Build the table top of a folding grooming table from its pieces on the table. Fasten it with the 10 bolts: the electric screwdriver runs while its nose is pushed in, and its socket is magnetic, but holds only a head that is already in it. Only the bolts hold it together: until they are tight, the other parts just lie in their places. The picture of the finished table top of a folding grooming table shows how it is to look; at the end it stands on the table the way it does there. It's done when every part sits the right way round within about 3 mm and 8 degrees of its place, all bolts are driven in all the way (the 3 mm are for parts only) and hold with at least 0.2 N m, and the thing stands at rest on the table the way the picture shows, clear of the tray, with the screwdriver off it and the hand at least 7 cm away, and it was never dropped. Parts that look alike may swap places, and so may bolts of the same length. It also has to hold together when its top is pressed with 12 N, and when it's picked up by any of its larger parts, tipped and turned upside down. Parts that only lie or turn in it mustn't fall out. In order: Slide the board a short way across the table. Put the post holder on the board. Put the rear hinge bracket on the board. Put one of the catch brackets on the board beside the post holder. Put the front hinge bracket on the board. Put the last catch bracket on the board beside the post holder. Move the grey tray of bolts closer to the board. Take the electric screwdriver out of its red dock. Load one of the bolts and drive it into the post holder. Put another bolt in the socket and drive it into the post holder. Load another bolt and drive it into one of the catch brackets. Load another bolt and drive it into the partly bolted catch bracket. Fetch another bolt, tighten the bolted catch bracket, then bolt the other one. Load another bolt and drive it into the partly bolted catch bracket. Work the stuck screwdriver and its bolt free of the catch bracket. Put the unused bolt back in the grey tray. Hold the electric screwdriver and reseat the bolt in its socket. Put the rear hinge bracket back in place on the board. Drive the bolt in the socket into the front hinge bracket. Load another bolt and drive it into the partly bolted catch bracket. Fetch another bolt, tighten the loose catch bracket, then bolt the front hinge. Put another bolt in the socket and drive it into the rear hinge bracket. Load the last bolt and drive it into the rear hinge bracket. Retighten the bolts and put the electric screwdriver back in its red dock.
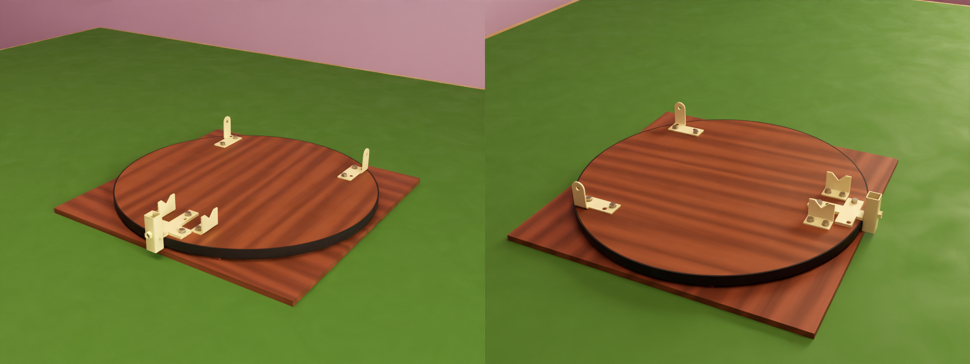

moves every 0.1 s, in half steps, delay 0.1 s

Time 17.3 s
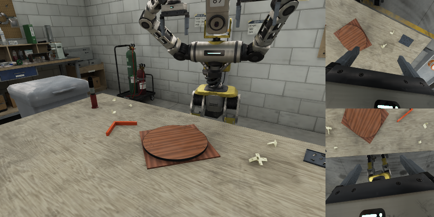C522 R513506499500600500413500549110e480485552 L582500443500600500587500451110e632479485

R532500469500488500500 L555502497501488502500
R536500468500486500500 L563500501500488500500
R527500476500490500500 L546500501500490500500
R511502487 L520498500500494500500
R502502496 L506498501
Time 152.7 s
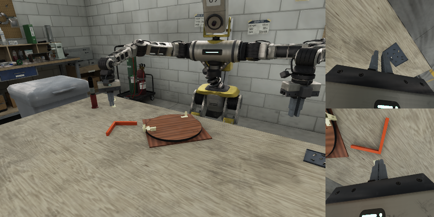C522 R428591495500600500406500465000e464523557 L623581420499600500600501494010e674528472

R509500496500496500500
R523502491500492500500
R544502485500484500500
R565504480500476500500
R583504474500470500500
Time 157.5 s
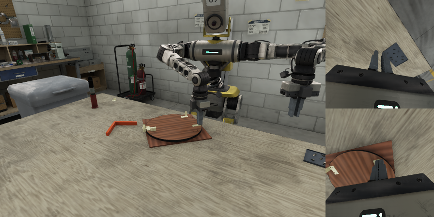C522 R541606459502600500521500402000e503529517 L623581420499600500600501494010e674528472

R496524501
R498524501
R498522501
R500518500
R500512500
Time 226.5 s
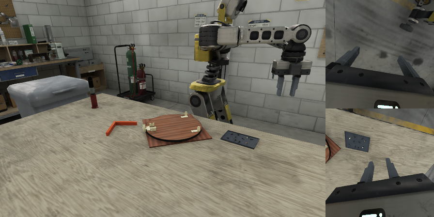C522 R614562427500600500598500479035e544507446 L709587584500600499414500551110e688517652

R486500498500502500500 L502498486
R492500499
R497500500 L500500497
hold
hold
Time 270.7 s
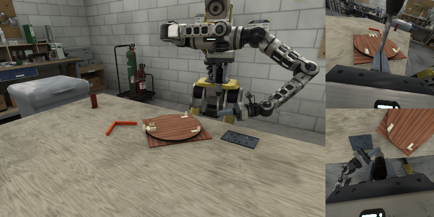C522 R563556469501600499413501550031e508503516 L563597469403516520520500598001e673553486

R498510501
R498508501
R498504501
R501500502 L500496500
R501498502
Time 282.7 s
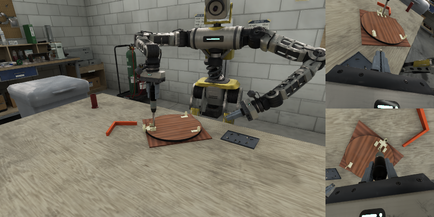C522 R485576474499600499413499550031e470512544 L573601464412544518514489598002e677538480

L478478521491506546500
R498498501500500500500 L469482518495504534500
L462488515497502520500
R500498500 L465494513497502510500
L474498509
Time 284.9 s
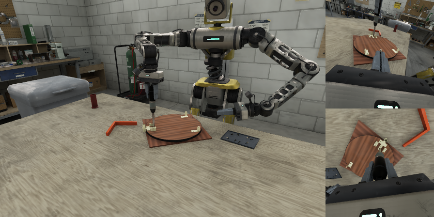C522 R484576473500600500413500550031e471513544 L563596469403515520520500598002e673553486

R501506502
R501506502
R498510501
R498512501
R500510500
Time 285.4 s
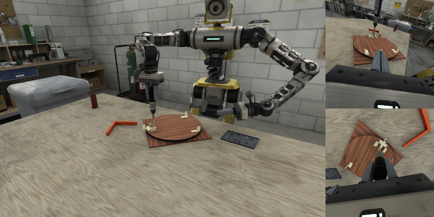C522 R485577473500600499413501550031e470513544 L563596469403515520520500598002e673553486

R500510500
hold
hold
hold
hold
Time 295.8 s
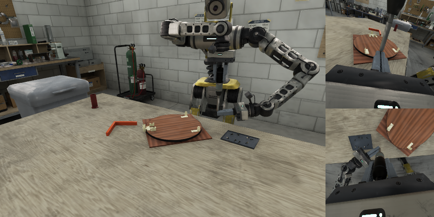C522 R563556469501600500413501550031e509500517 L563597469403516520520500598002e673552486

hold
R498508501
R498506501
R498502501
R500500500
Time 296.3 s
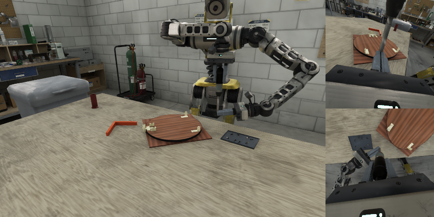C522 R563556469501600500413501549031e509500516 L563597469403516520520500598001e673552486

R501498502
R501498502
hold
hold
hold
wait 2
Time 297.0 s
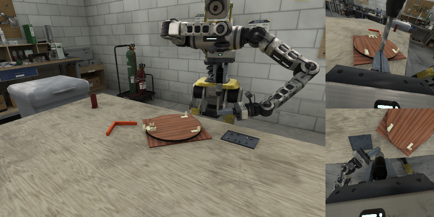C522 R563556469500600500413501550031e509500516 L563596469403515520520500598001e673552486

hold
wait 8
L500500500500500500514
L500500500500500500506
hold
L501500502
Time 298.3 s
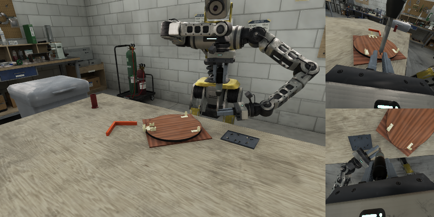C522 R563556469500600500413500550031e509500516 L563596469403515520520500598015e673552486

R500498500
hold
hold
hold
hold
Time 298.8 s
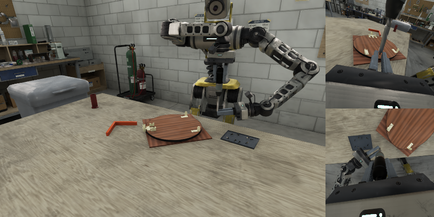C522 R563556469500600500413500549031e509500516 L563596469403515520520500598010e673552486

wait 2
R500496500 L502500499500500500509
R500492500 L503500500
R490488500 L513502498
R476486500500500503500 L524502495
R452494498499500506500 L531500492494500499500
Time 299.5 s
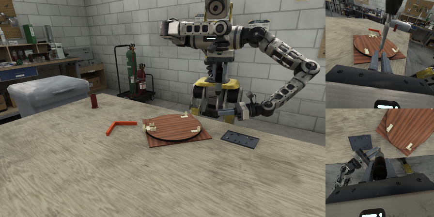C522 R562555469500600500413500550031e508500517 L565596469403515520520500598009e674552486

R428504496499500508500 L534500492485502496500
R410514496498500511500 L527504493471506491500
R402518497497500512500 L516510491458510486500
R399522497497500512500 L507512490450514482500
R400524496499500513500 L505514489446518480500
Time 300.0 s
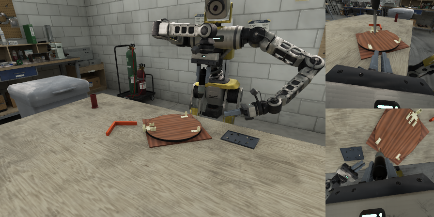C522 R541557468491600497413494550031e498499521 L572598466406527520526523594009e678547486

R402524497499500513500 L500514490444520481500
R400524499497500512500 L503516490446522480500
R398522500497500512500 L503516490447526479500
R396522499499500513500e464500529 L503516490449528481500
R400520499499500513500 L503516490450530479500
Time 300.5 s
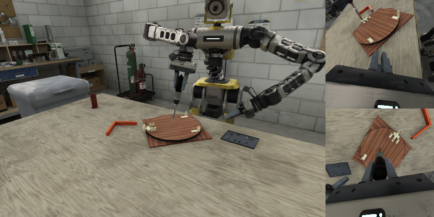C522 R513564468480598496415485550031e486501529 L572602464417553518551557565009e677540481

R403518499497500512500 L503514490452534478500
R416516500495502511500 L503514490454536477500
R431514501499502508500 L503514490455538479500
R457508502499500506500 L506514491457540479500
R477502502 L506514491461542477500
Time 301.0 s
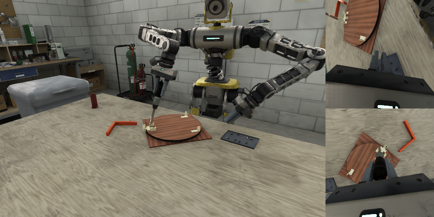C522 R491569468471596494417478550031e478503535 L573606461435575514576563516009e672537476

L506512491462544475500
L506512491465546476500
L507512490468548474500
L507512490471550474500
R500498500 L506512491474550474500
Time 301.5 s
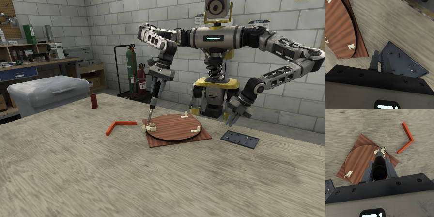C522 R489570468471595494417477550031e477503536 L574609459459591509583541463009e665537471

L506512491477552475500
L507510490478552474500
L506510488482552471500
L506508491486550473500
L504508492490546475500
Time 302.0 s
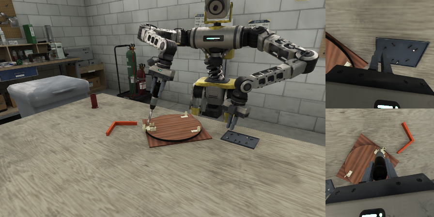C522 R489570468471595494417477550031e477503536 L576612456486599504561512422009e654537465

L505506494493536480500
L502502496495526486500
L502502499497514492500
hold
L500500500
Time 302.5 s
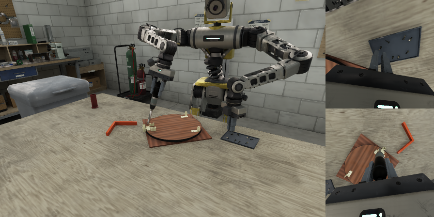C522 R489570468471595494417478550031e477503536 L577613455500600500540500408009e646537463

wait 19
L500502500
R500504503 L500510500
R502510506 L501518502499500498500
R501518509 L500526500
R501522509 L502530499499498498503
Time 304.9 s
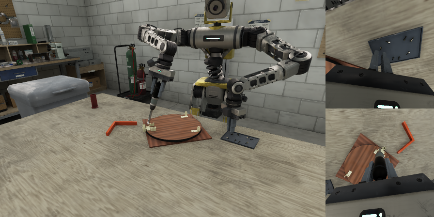C522 R489571469471595494416478550031e477504537 L577615455500600500540500409009e645538463

R500522507 L502526499499498498503
R501518504 L500516500499500498495
R501512502 L498508501
R500508500 L498504501500500500488
R502504499
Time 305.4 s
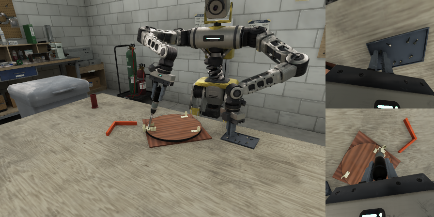C522 R490576470471595494416478550031e476506537 L577620454501600499541499409012e644540463

R500500500500500497500
R494498499502500493500 L502504499
R485498496503500488500
R474496494503500480500
R465494493504500475500
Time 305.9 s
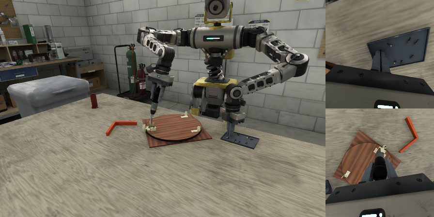C522 R488577470475597495415481550031e476507538 L577620455501600499541499409002e643540463

R462494493506500474500
R465494493507500475500
R474494494504500482500
R480498497503500488500
R489498498
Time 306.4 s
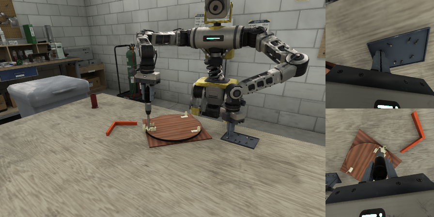C522 R479576468497600499413498550031e474511540 L577620455501600499541499409002e643540463

R494500499502500499500
hold
hold
hold
hold
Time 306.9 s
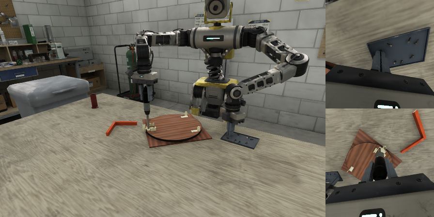C522 R478576468501600499413501549031e474511539 L577620455501600499541499409002e643540463

hold
hold
hold
hold
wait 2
R499498498
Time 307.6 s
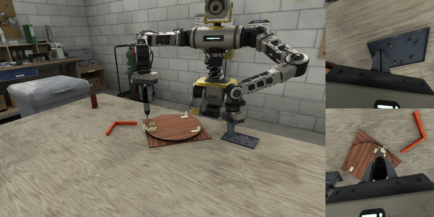C522 R478576468501600499413501550031e474511539 L577620455501600499541499409002e643540463

hold
hold
hold
hold
R500500500 L502500499
R500502500 L502494499
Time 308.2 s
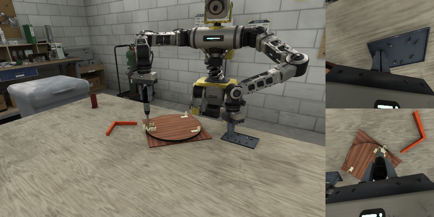C522 R478576468500600500413501550031e474511539 L577620455501600499541499409002e643540463

R498506501 L502480499
R498506501 L500468500500496503500
R498508501 L497464502503488508500
R500510500 L496468505505478514500
R500510500 L498476507507464520500
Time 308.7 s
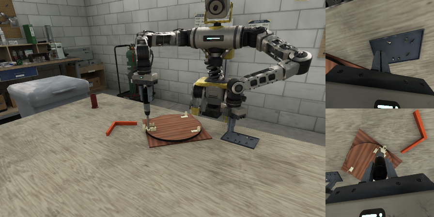C522 R478577468501600499413501550031e474512539 L576614455497600500547502412002e646538463

L495486511510454525500
R498508501 L493490510516448528500
L493492510518446529500
R498508501 L494492509521446529500
R500510500 L494492509526446528500
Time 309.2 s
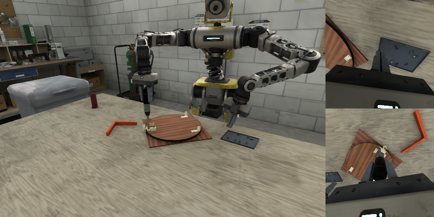C522 R478577468501600500413501550031e474512539 L575610458472596506577526442002e657538467

R501510502 L493492508527448527500
L491490509529450526500
R500510503 L493490510533450525500
L495490511536452526500
R497510502 L494488509539454526500
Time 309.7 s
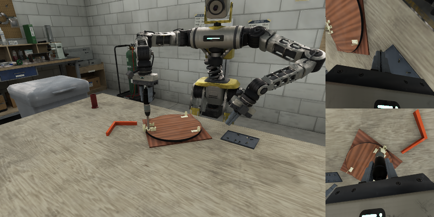C522 R478577468500600499413501550031e474512539 L573607460446583512583555494002e668538473

R497510500 L494488509542456524500
R497510500 L495490511545460524500
R497510500 L495488511546462523500
L497486510548464522500
R498510501 L496486508551466522500
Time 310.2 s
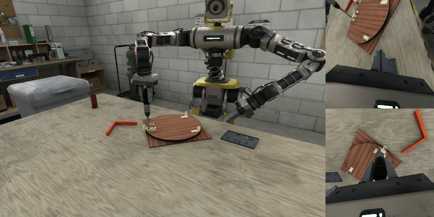C522 R478578468501600500413501550031e474512539 L573604463424563516562562548002e675539478

L496486508554470523500
R498510501 L495486511555472522500
R497510502 L497486510555474522500
L497486510558478522500
L497486510558482522500
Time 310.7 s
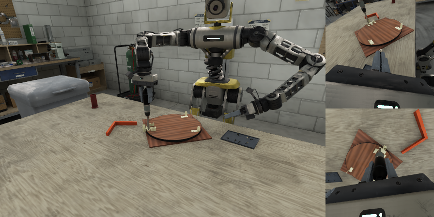C522 R478578468501600499413501550031e474512539 L572600465409537519533537587002e678544484

R498510501 L491486509554486520500
R498512501 L481488509545490514500
L471490508533492511500e484518499
L464492509519496506500
R498510501 L466496508507498502500
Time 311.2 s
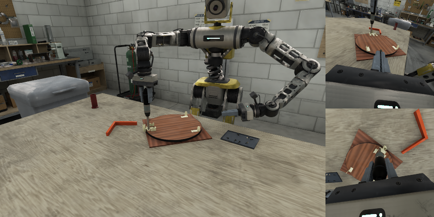C522 R478578468501600499413501550031e474513539 L568597468403515520520502598002e675551488

L475498506
L487500502
L493500500
hold
L500500500
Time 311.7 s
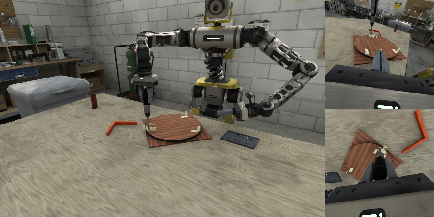C522 R478578468501600499413501550031e474513539 L563596469403515520520501598002e673553487

hold
hold
hold
hold
hold
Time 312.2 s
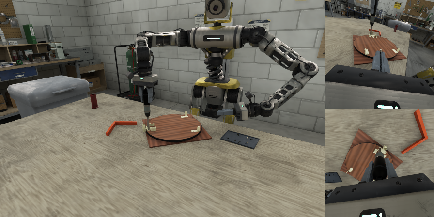C522 R478578468501600499413501549031e474513539 L563596469403515520520501598002e673553487

R498508501
R498506501
R500502503
R500500503
R498500501
R498500501
hold
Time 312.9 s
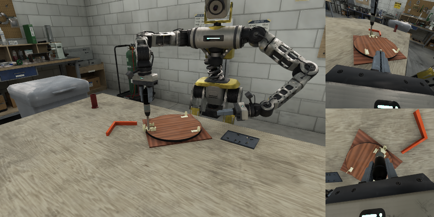C522 R478578468501600499413501549031e474512539 L563597469403515520520501598002e673553487

hold
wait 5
R498500501
hold
hold
hold
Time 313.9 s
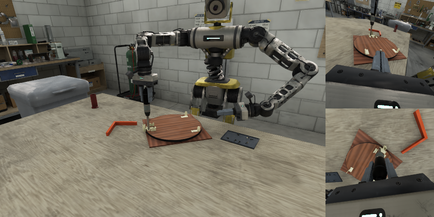C522 R478578468501600499413501549031e474512540 L563597469403515520520501598002e673553487

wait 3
R498496501
R498490501
R503476500
R507460500
R526454498
R544456500
R567460500
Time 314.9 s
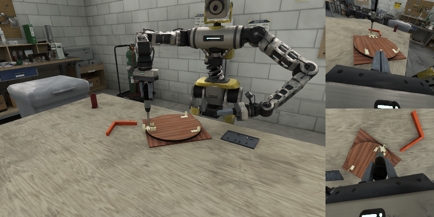C522 R480571468500600500413500550031e474509539 L563596469403515520520501598002e673553487

R584468500
R593474499
R596474499
R597474501
R596476502e530480476
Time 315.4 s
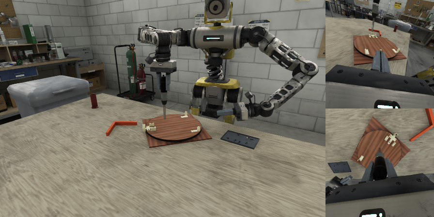C522 R502563468500600500413500550031e478504536 L563597469403515520520501598002e673553487

R594476503
R596476502
R594474500
R594476500
R594476500
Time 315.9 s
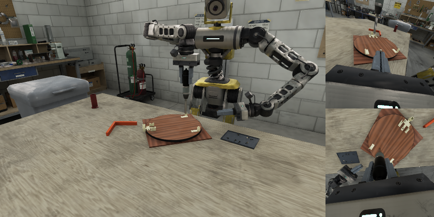C522 R527557468500600500413500550031e487500528 L563596469403515520520501598002e673554487

R594474500
R592476500
R588482502
R578490502
R566494502
